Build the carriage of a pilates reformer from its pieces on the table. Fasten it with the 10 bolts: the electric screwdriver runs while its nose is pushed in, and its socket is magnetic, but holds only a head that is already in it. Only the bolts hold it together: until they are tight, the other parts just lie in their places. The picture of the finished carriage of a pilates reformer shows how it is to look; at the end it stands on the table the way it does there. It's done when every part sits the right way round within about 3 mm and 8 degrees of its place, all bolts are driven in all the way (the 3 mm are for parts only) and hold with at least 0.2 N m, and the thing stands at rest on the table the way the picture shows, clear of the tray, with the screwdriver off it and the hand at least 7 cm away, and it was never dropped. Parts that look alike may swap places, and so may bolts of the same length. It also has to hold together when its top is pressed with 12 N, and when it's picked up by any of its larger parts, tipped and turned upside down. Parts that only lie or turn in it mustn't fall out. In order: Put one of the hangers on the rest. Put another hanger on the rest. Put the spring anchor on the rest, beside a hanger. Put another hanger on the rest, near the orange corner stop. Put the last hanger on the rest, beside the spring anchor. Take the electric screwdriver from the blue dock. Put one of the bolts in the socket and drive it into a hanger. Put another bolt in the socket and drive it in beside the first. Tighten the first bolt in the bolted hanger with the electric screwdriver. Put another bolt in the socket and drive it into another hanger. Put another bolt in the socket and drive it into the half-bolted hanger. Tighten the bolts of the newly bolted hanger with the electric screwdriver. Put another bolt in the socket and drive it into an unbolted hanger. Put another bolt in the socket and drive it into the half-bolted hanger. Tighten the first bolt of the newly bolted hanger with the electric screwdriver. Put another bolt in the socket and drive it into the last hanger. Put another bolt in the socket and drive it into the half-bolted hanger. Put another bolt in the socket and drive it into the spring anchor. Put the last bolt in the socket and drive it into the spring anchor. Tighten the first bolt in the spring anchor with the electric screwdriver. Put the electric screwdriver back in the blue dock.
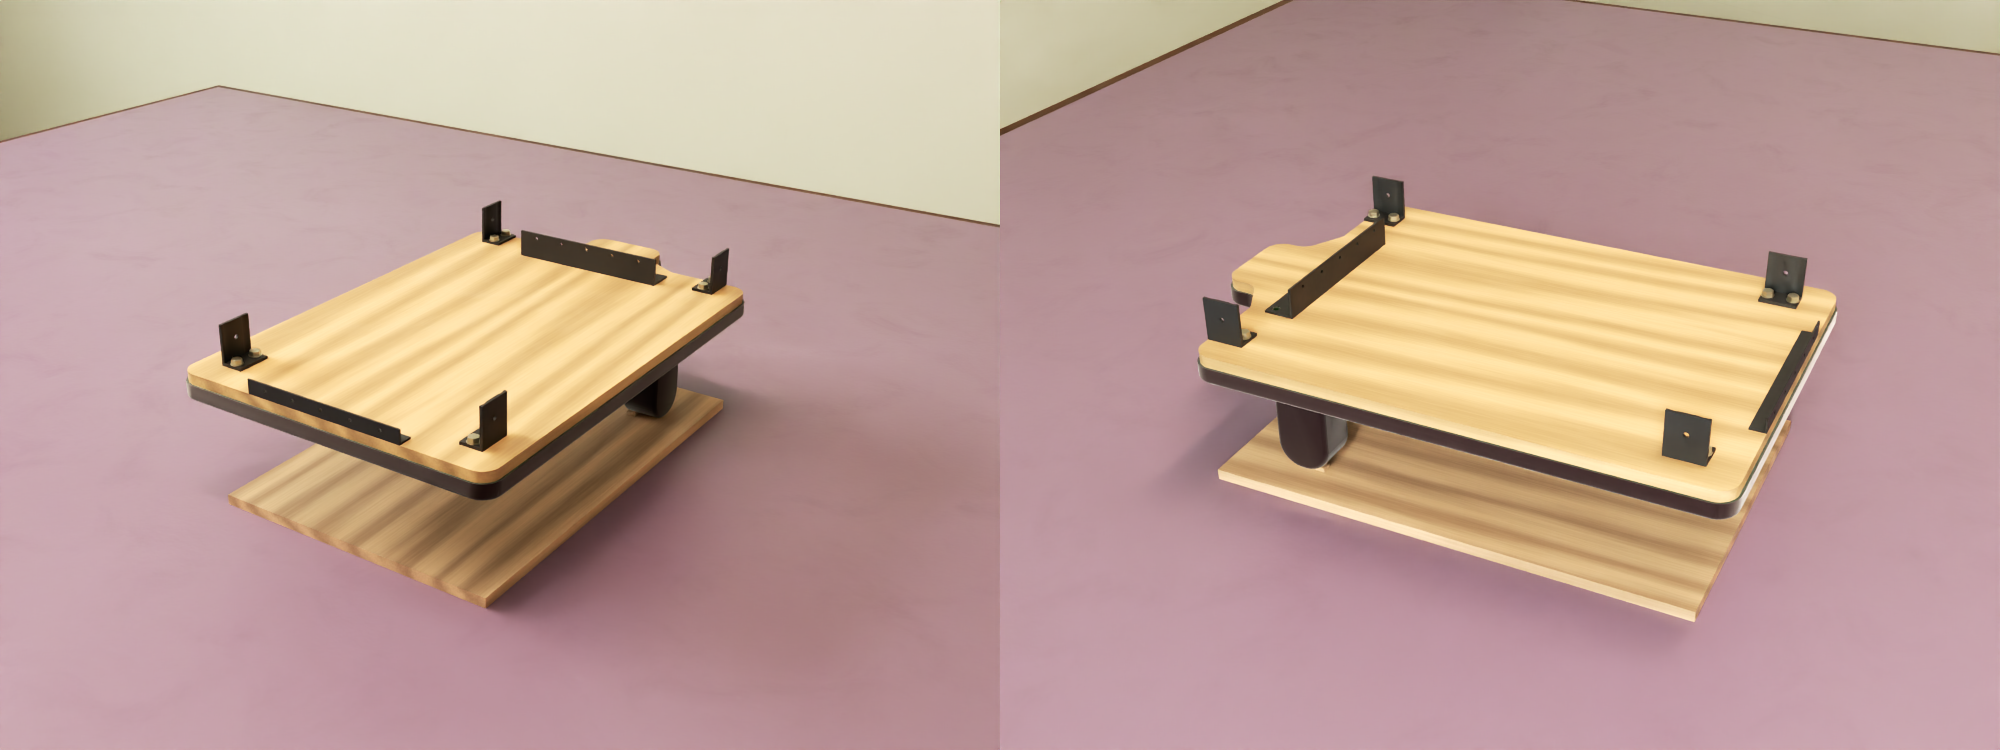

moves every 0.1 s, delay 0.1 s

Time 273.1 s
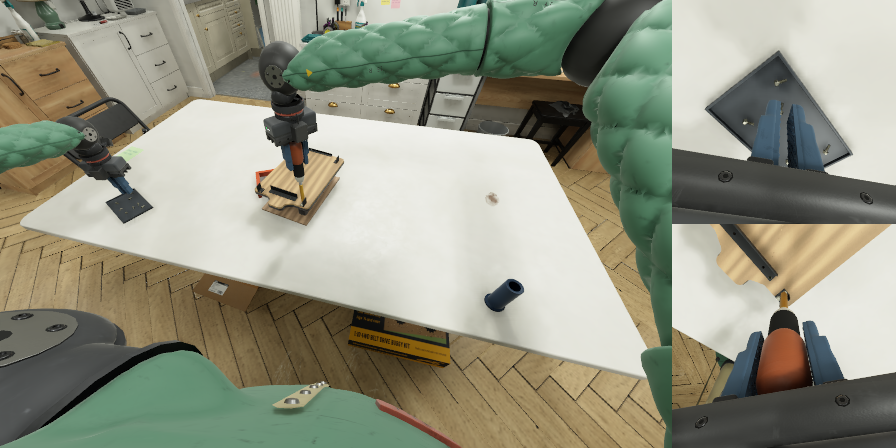C550 R475593382502600498579500561035e594516345 L319641410500600500600500501008e313549288

hold
hold
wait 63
R500496499
R500493499
R500490499
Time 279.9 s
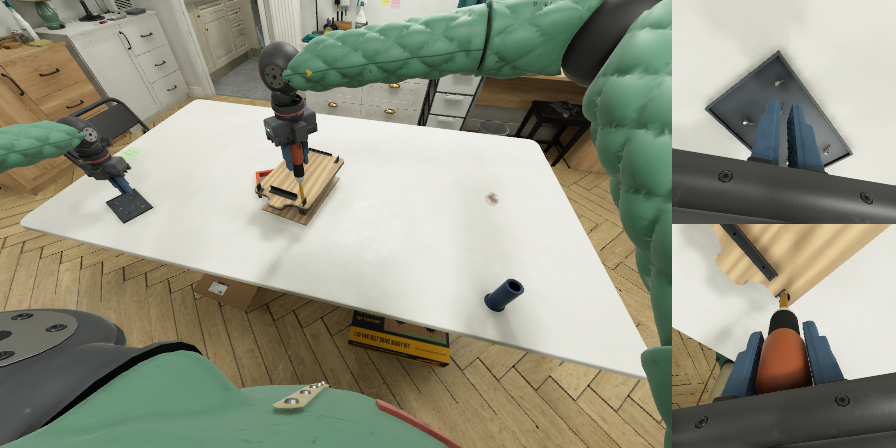C550 R475593382502600498579500561035e593516345 L319641410500600500600500501008e313549288

R500487499
R500485499
R500487500
R500490500
hold
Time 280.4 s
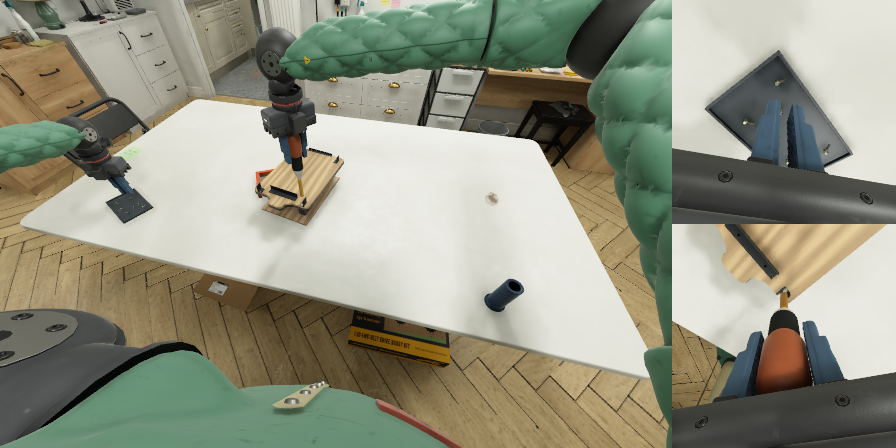C550 R474588382502600498579499561035e593514344 L319641410500600500600500501008e313549288

hold
hold
hold
hold
hold
R501497499
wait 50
R501495498501498500500
R501492498500496500500
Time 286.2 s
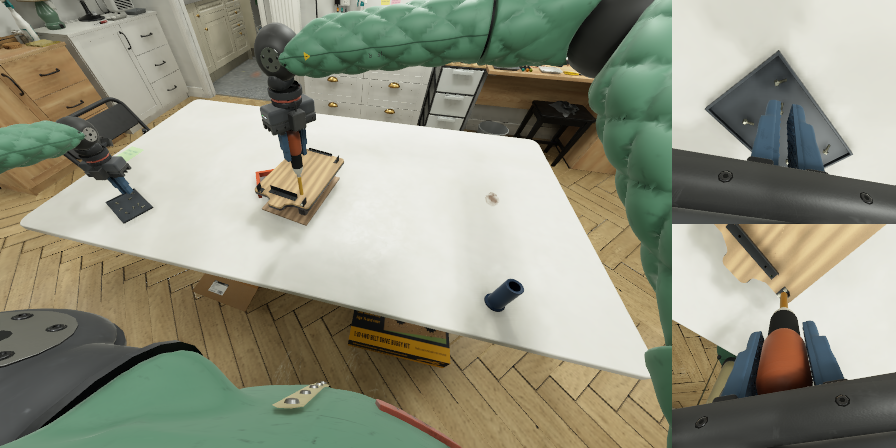C550 R474586382502600498579499561035e593513344 L319641410500600500600500501008e313549288

R501489498500491500500
R501488499500485500500
R501491500499481500500
R501495500499481500500
R501500500500484500500
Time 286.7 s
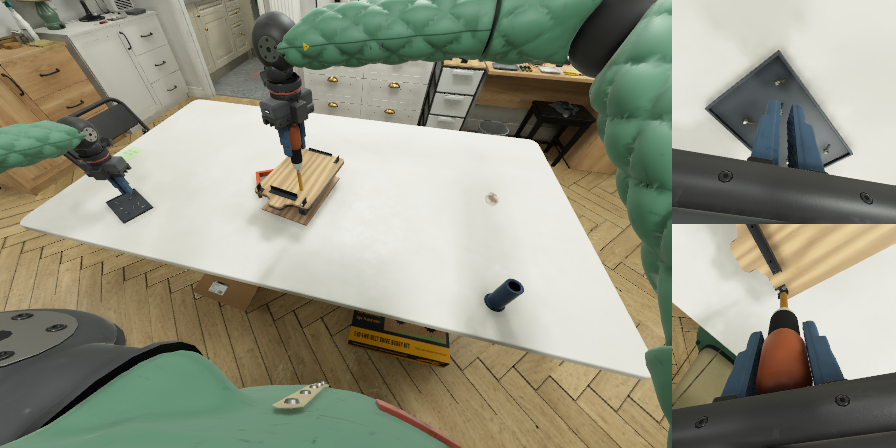C550 R474583383503600498562500579035e594513344 L319641410500600500600500501008e313549288

R501504499500489500500
R501506499500494500500
R501505498500497500500
R501503498
hold
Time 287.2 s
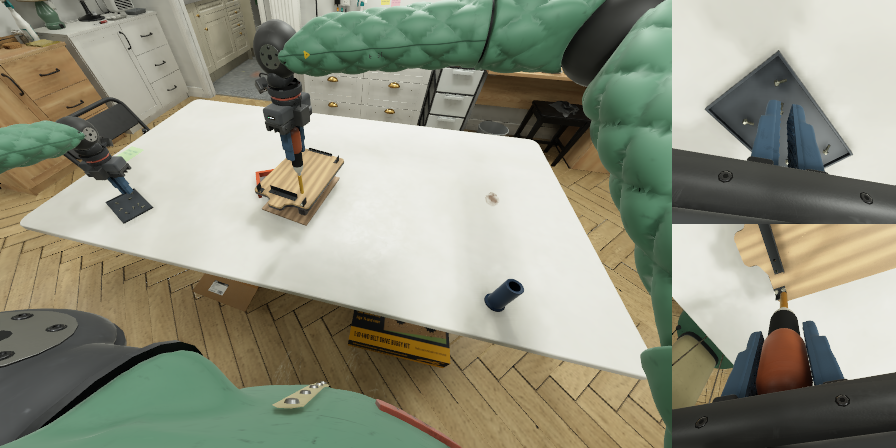C550 R474586383503600498549500587035e594516345 L319641410500600500600500501008e313549288

hold
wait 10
R501500499
R502504498
R502508498500501500500
R502509498e493507503
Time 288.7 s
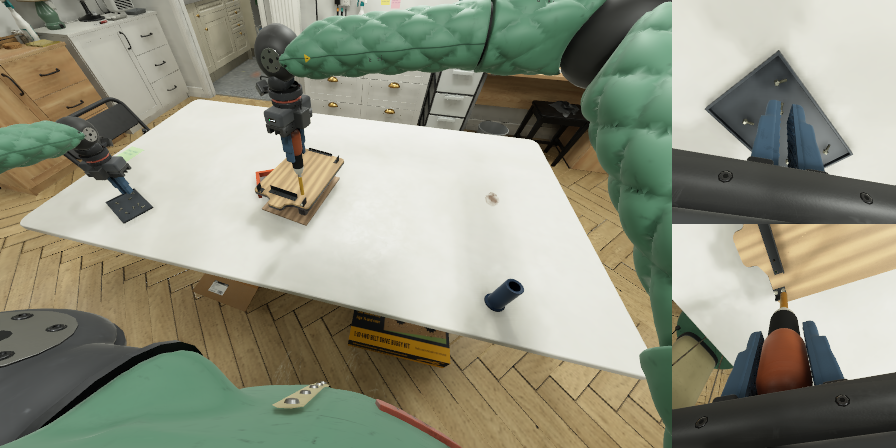C550 R475587383503600498549500587035e594517345 L319641410500600500600500501008e313549288

R501508498
R501507498500501500500
R501505498
R501503499
R501501499500501500500
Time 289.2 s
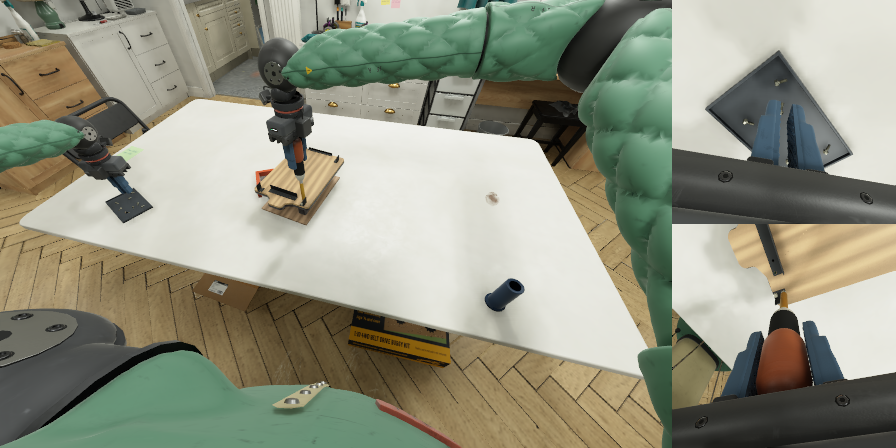C550 R475592382503600498551500586035e594519345 L319641410500600500600500501008e313548287

R501501499
R500501499
R500500499501501500500
R500500498
R501500497500501500500
